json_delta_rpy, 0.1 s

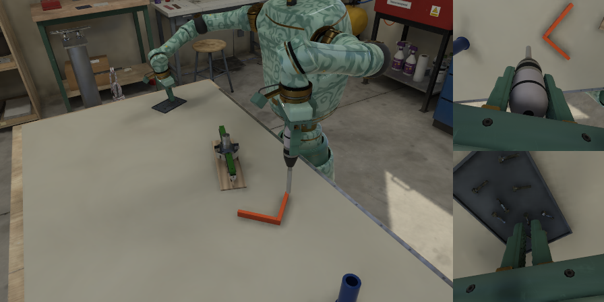R 499 -396 28, -17 -2 -99, 9 -100 0, 9. L 494 577 318, 0 0 -100, -34 -94 0, 36. Base. Camera 908 1126 779, -34 -75 -57, -90 44 -5

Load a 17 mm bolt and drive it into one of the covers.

{"right": {"position": {"x": 0.5, "y": 0.2, "z": -3.1}, "grip": 0.09}, "left": {"grip": 0.01}}
